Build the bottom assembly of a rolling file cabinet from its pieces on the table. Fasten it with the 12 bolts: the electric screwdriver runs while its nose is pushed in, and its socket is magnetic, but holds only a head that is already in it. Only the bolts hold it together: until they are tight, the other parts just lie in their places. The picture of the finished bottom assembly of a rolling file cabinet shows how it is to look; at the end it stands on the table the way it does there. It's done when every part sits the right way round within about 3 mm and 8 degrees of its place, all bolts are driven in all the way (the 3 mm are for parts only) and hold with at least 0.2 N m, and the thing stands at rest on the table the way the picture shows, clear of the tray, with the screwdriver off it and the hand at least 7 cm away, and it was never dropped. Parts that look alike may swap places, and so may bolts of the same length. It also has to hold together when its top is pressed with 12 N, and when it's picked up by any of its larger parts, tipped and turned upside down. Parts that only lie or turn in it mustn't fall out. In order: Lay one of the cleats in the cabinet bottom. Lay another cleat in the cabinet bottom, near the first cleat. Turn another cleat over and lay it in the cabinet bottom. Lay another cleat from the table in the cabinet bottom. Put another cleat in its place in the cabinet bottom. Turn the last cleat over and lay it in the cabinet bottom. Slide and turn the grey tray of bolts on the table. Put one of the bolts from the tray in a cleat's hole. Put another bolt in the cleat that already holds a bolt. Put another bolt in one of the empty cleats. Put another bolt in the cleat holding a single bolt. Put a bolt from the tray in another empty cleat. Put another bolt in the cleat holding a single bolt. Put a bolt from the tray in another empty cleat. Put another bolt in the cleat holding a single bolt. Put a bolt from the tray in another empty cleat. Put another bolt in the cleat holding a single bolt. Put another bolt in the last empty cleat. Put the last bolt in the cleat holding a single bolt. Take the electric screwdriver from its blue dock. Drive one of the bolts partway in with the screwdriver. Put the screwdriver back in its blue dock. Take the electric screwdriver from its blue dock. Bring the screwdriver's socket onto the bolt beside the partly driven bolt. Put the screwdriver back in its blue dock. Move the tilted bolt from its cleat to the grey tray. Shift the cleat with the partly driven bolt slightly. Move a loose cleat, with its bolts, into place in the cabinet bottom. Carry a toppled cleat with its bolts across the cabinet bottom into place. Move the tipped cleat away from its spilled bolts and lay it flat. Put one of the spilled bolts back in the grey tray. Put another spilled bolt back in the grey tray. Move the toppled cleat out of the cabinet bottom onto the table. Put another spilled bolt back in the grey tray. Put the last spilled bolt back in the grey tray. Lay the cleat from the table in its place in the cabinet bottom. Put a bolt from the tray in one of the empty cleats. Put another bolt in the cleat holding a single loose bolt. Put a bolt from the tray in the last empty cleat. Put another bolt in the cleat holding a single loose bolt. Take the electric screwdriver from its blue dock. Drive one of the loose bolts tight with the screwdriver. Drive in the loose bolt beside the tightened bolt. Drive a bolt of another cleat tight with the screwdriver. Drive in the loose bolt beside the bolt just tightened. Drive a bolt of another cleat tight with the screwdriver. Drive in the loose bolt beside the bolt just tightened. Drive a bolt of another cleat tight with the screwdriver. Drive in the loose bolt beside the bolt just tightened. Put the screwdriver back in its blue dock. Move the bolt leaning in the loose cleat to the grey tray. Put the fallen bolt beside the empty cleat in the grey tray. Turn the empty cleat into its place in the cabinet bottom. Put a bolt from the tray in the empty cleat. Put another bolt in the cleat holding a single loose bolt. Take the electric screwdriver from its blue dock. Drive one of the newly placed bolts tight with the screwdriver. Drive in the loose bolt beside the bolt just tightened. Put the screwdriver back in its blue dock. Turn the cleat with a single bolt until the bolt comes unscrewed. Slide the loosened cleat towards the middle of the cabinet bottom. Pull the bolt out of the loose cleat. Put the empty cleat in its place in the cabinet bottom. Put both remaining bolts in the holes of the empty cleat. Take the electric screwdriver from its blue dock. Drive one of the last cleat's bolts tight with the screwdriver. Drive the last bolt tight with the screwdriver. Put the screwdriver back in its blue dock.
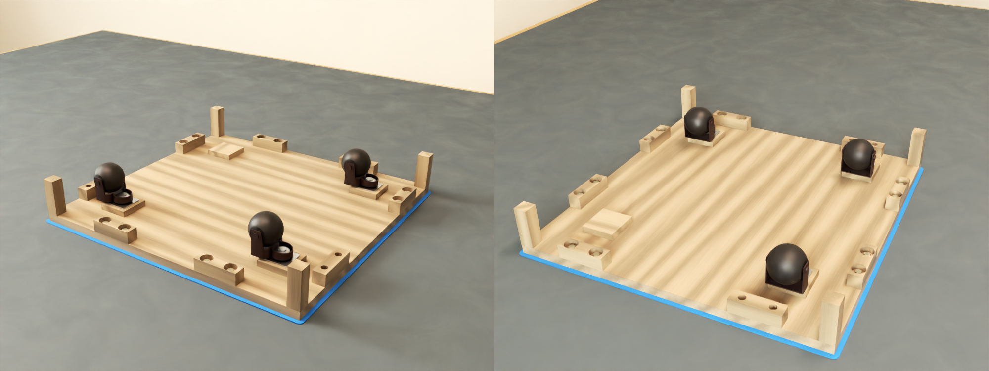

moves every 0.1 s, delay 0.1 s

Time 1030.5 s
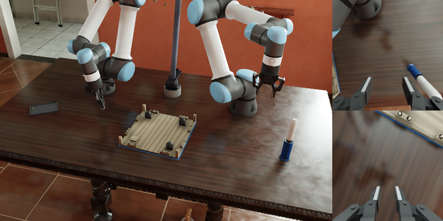C534 R414747627524597496505494400026 L612701579500600500594500466055

R462501498499515492500
R463501502499515492500
R463501505498515493500
R463501508498516493500
R463501510497516493500
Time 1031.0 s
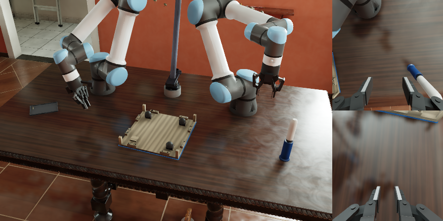C534 R394748628536592483475492403026 L612701579500600500594500466055

R464501511497515493500
R464501511497515493500
R465501511496515493500
R464501512495515493500
R464501512495515494500
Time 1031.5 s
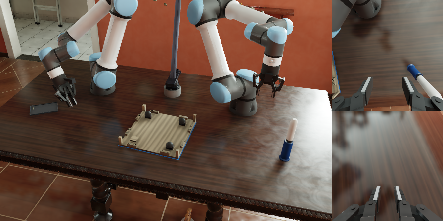C534 R374748634541584465447491416026 L612701579500600500594500466055

R464501513495515494500
R464502513494515494500
R462502513494515495500
R462501512494515496500
R464500510494515496500
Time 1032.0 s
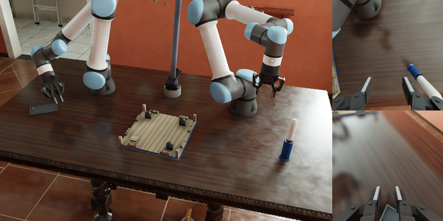C534 R354749641537575445425490435026 L612701579500600500594501466055

R465501510493515496500
R464501512492516496500
R464501512492515497500
R463502512492515498500
R464504512492515498500
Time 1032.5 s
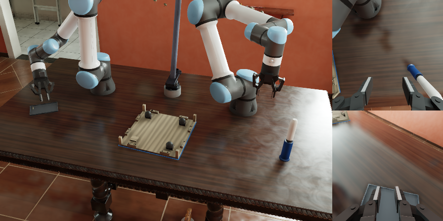C534 R334749648524563426409488460026 L612701579500600500594501466055

R467508512492515498500
R473511510493514499500
R478513508494513500500
R485513505495510501500
R492511502496506501500
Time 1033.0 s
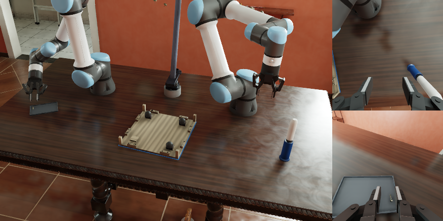C534 R320754653507553416402488484026 L612701579500600500594501466055

R496507501498504500500
hold
hold
hold
hold
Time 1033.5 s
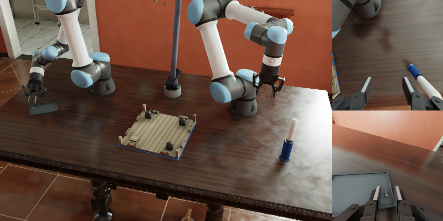C534 R317757654502550413401487491026 L612701579500600500594500466055

hold
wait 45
R500501499500500500485
R500503498500499500500
R500506496
R500509495500498500500
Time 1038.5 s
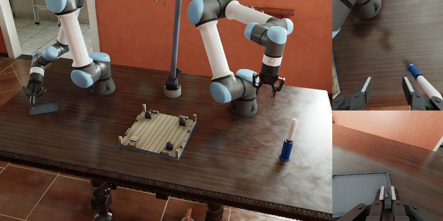C534 R317758653502550413401487490011 L612701579500600500594500466055

R500509495
R500508497
R500506499
R500504500
hold
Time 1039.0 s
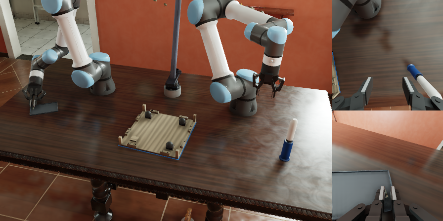C534 R317762651504550413402487488011 L612701579500600500594500466055

hold
R501500500
R502500500
R503500501
R504500501
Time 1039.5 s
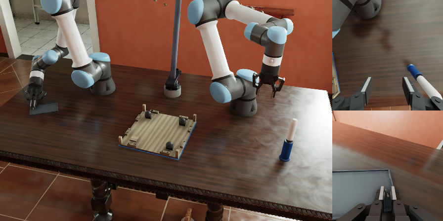C534 R318762652504550413402487488011 L612701579500600500594500466055

R503501500500500498500
R501502500501500495500
R499502500501500492500
R499502500501500491500
R499502500501500493500
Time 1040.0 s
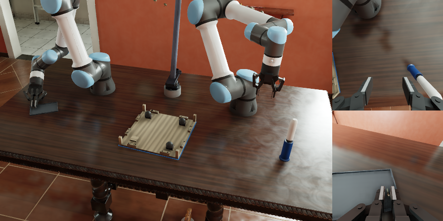C534 R319763652508550414401496488011 L612701579500600500594500466055

R500501500
hold
hold
R500501500500499500494
R500501500500499500494
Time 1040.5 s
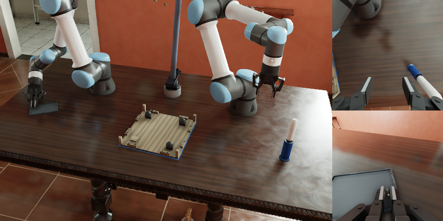C534 R318763652510550414401500488011 L612701579500600500594500466055

R500501500501500500495
hold
hold
R501501500
hold
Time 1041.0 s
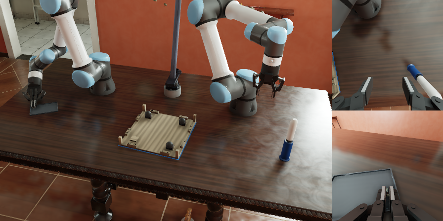C534 R318763652510550414401500488006 L612701579500600500594500466055

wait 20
R500500500
R500497500
R502493499500499500500
R506489498501497501500
R512487495503494501500
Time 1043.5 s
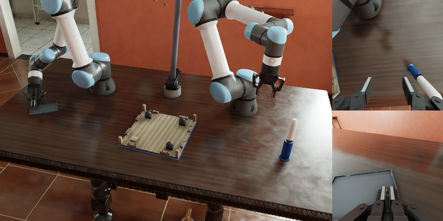C534 R319761651511551414401500487006 L612701579500600500594500466055

R519485492505491501500
R525485490507487501500
R530487489508485502500
R533488488508483503500
R534489487508482503500
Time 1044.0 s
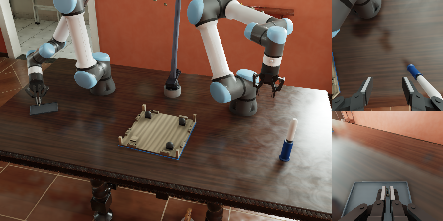C534 R332753647526561425406499467006 L612701579500600500594500466055

R534491487508482503500
R536493487508482504500
R536495488508483505500
R536497489507483505500
R537498490507483505500
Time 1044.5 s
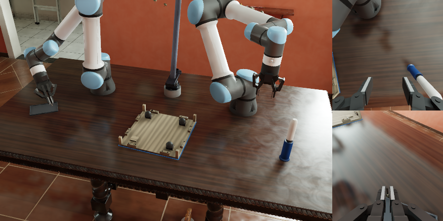C534 R351749640541574446421499438006 L612701579500600501594500466055

R537498490506483506500
R536498490506483507500
R535498490506483507500
R536498489505483507500
R537498490504483507500
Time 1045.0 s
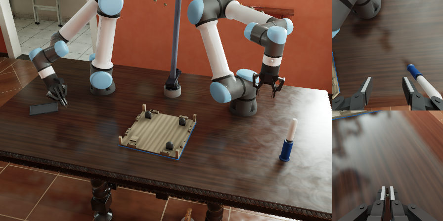C534 R371748634545584470445500417006 L612701579500600501594500466055

R536498490504483507500
R536498489503483508500
R536498489503483508500
R536498490502483508500
R536497491501483508500
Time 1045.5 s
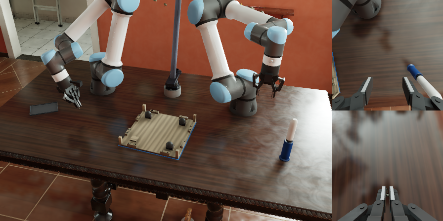C534 R390748628538592490474500403006 L612701579500600501594500466055

R535498494501484508500
R534498499500484509500
R536499503500483509500
R537500506499483508500
R537499506499484508500
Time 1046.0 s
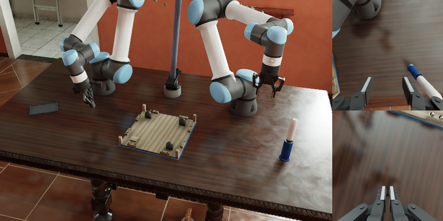C534 R410747626523597502506500400006 L612701579500600501594500466055

R537498506498484508500
R537498507498483508500
R537499507497483508500
R537500506497483508500
R538500505496483508500
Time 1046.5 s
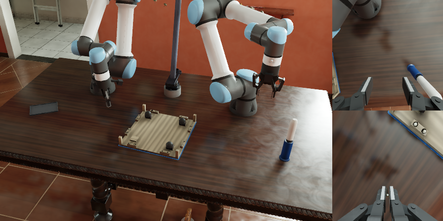C534 R430746630506600502536500407006 L612701579500600501594500466055

R539499505496483507500
R538499505495484506500
R537499505495484506500
R537500506494483506500
R537502507494483506500
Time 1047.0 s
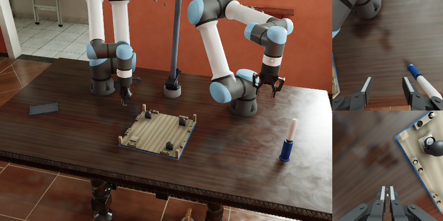C534 R449746632493600495561500421006 L612701579500600501594500466055

R536503506494483505500
R536504506493483505500
R536506507492483504500
R536509508492483504500
R534510508493484503500
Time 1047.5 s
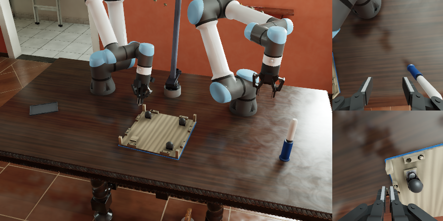C534 R471748636485596477585500447006 L612701579500600500594500466055

R529509506494486502500
R522507504495489501500
R515505503496493501500
R508503502498496500500
R503501500
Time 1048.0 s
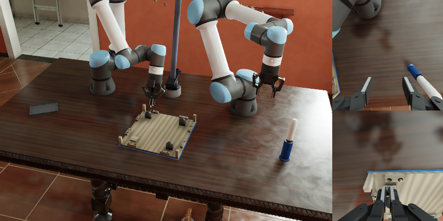C534 R484752639487593465594500465006 L612701579500600500594500466055

hold
hold
hold
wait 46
R500501500
R500503501
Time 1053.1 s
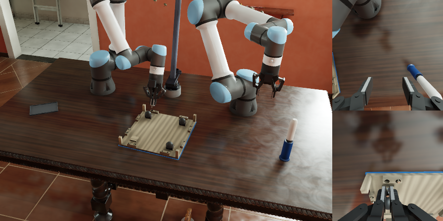C534 R484752639488593465594500466006 L612701579500600500594500466055

R499505501
R499505500
R500505499
R500506500
R500506500
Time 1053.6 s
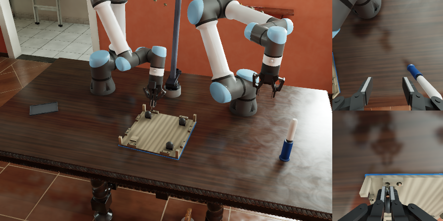C534 R484754639487593465594500466006 L612701579500600500594500466055

R500505500
R500505500
R500506501
R500506500
R500506500
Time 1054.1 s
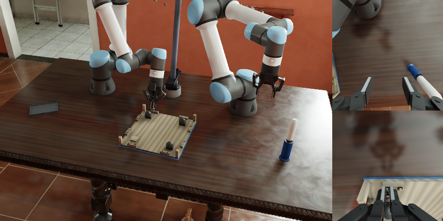C534 R484757639487593465594500466006 L612701579500600500594500466055

R500505500
R500500500
hold
hold
hold
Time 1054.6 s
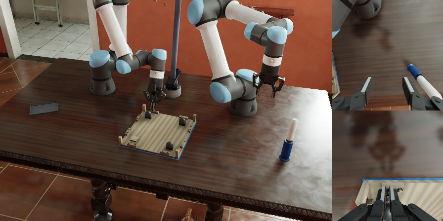C534 R484758639487593465594500466006 L612701579500600500594500466055

hold
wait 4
R500500501
R500501502
R500501501
R501500499
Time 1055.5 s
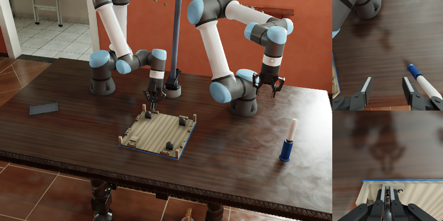C534 R484758640487593465594500466006 L612701579500600500594500466055

hold
R500500498
hold
R498500500
hold
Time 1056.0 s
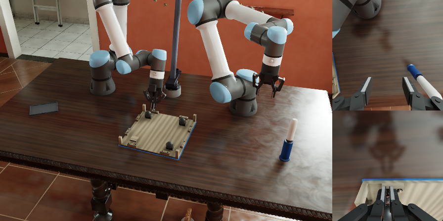C534 R484758639487593465594500466006 L612701579500600500594500466055

R499500501
R501501501
hold
hold
hold
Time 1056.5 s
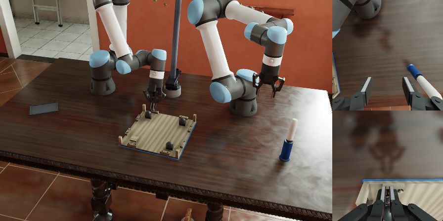C534 R484758639487593465594500466006 L612701579500600500594500466055

hold
R500502500
hold
hold
R500502500
hold
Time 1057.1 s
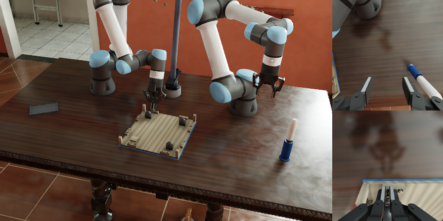C534 R484758639487593464594500466006 L612701579500600500594500466055

hold
hold
hold
hold
hold
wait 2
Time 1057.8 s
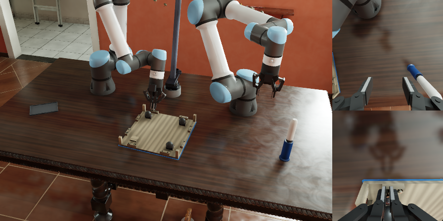C534 R484758639487593464594500466006 L612701579500600500594500466055

hold
hold
hold
hold
hold
hold
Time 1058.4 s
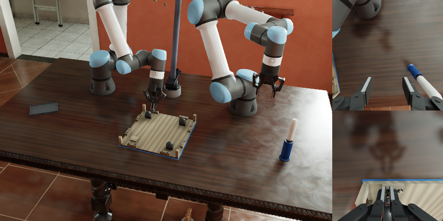C534 R484758639487593464594500466006 L612701579500600500594500466055

hold
hold
hold
R500501501
R500501502
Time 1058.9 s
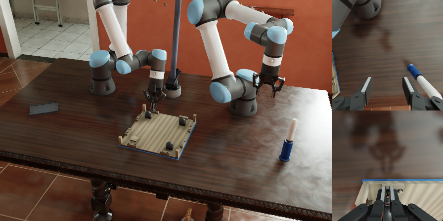C534 R484758639487593465594500466006 L612701579500600500594500466055

R498501501
R498501500
R499501498
R500501497
R501500498
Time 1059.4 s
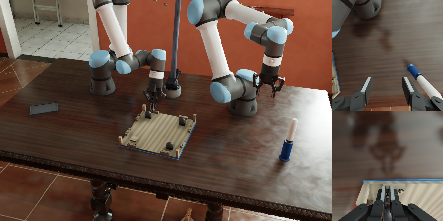C534 R484758639488593465594500466006 L612701579500600500594500466055

R502500499
R502500501
R501500502
R500500502
R499501501
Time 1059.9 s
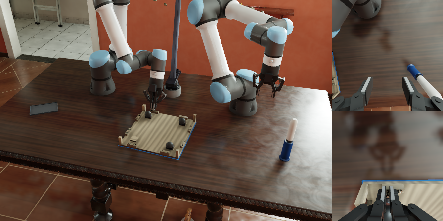C534 R484758640487593465594500466006 L612701579500600500594500466055

R499501500
R499501499
hold
hold
hold
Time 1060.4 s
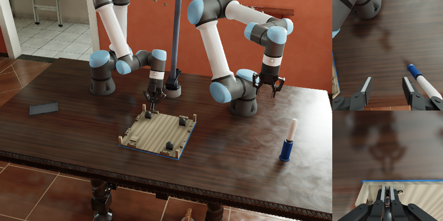C534 R484758639487593465594500466006 L612701579500600500594500466055

hold
hold
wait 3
R500500500500500500505
hold
hold
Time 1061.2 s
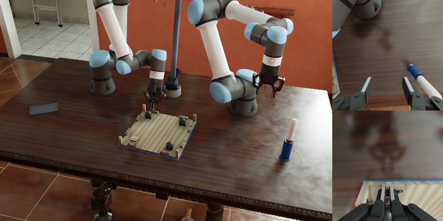C534 R484758639488593465594500466006 L612701579500600500594500466055

hold
hold
hold
hold
hold
hold
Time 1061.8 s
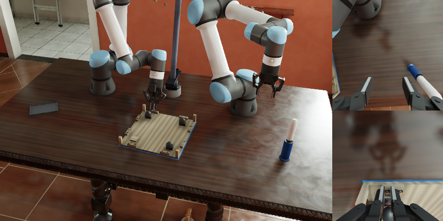C534 R484758639487593465594500466011 L612701579500600500594500466055

hold
hold
hold
hold
hold
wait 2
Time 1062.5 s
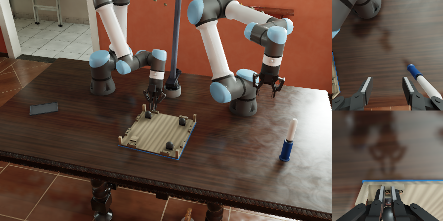C534 R484758639487593465594500466011 L612701579500600500594500466055

hold
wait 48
R500499500 L501499499500501500500
R500497500 L502495497500502500500
R500492499 L504489493500505500500
R498484500 L508481489500509500500
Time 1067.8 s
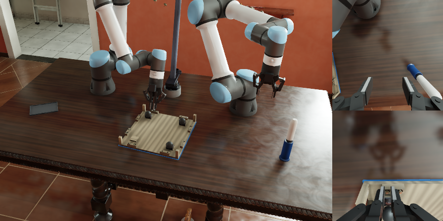C534 R484757639488593465594500466011 L613700578500600500593500464055

R494477500501500500500 L513476484500512500500
R488470501503500499500 L518474479500514500500
R480467501504500499500 L522477474500517500507
R472467500504500499500 L524484471500518500500
R464470499505500499500 L525495469500518500500
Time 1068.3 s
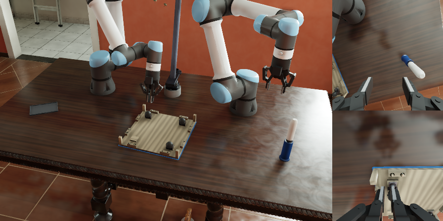C534 R477743640489594468594499466011 L622688567500600500581500441063

R457474499505501499500 L525508469500518500500
R454478500505501500500 L523520472500518500500
R452479500505500500500 L521530475500518500500
R450478500505500499500 L518535479499517499500
R449478500505501499500 L513534483499514499500
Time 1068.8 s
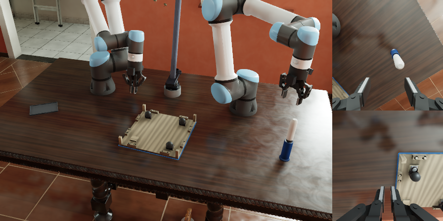C534 R453730639493597476594499466011 L634696552499600502556502417062

R450478500505501500500 L509527488499511499500
R451477500505500500500 L505520492499508499500
R452477501505500500500 L502511496499504499500
R452477500505501500500 L501504499499502500500
R452477500505501499500
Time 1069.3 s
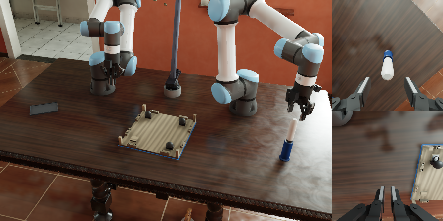C534 R429719640495598483594499466011 L638707547500600501543501410062

R452477500505500499500 L500500500
R451476500506500499500
R451475500506500499500
R452477499505500499500
R453482498505500499500
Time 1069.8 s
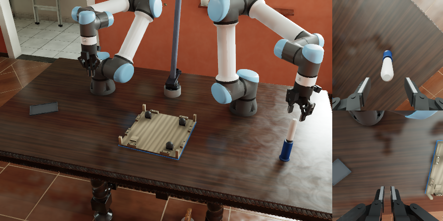C534 R401705640497600492594500466011 L638707547499600500542501409062

R456488498505501499500
R465495499504501499500
R474500500503500500500
R483503501503500500500
R490504501
